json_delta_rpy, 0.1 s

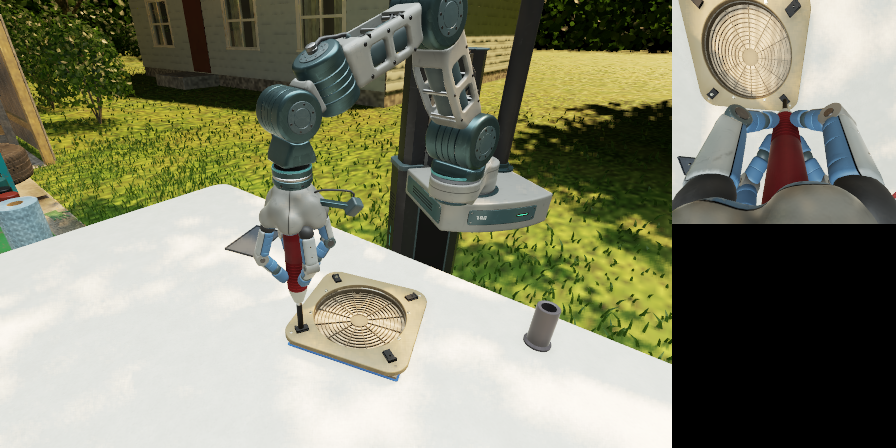R 367 -474 168, -2 0 -100, 29 -96 0, 29, tips 0 -22 157, 24 0 157, 0 27 156, -24 0 157. Base. Camera 879 -498 523, -87 15 -47, 17 98 0

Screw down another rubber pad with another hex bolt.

{"arm": {"grip": 0.10, "index": {"index_x": 1.3, "index_y": 0.5, "index_z": 0.6}, "middle": {"middle_x": -0.5, "middle_y": 1.3, "middle_z": 0.6}, "ring": {"ring_x": -1.2, "ring_y": 0.0, "ring_z": 0.7}}}
